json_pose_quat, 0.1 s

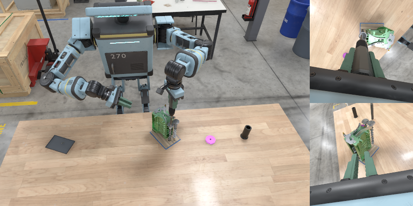R 456 7 272, 15 85 -50, 99 -17 0, 16. L 564 227 370, 0 0 -100, -94 -34 0, 31. Base. Camera 1338 77 1191, -69 6 -72, 9 100 0
{"right": {"position": [0.456, 0.007, 0.272], "rotation": [0.324, -0.663, -0.557, -0.382], "gripper": 0.016}, "left": {"position": [0.564, 0.227, 0.370], "rotation": [0.001, 0.820, -0.573, -0.001], "gripper": 0.031}, "base": [0.000, 0.000, 0.000]}

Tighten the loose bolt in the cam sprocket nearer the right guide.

{"right": {"position": [0.456, 0.007, 0.271], "rotation": [0.325, -0.662, -0.557, -0.382]}, "left": {"position": [0.563, 0.227, 0.369], "gripper": 0.000}}
